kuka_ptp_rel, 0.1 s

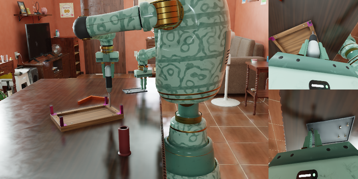R joints 22 61 -41 92 85 -85 93, 381 -428 24, -1 1 -100, 73 68 0, 10. L joints 88 15 -97 99 110 -98 43, 413 10 195, 1 -2 -100, -95 -31 0, 32. Torso joints 370. Base. Camera -227 1250 483, 36 -90 -26, -93 -37 -3

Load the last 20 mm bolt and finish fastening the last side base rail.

R: PTP_REL {A1 -0.20, A2 -0.22, A3 -0.04, A4 -0.41, A5 -0.33, A6 0.44, A7 -0.38}
R: GRIP(9.8)
L: GRIP(22.6)
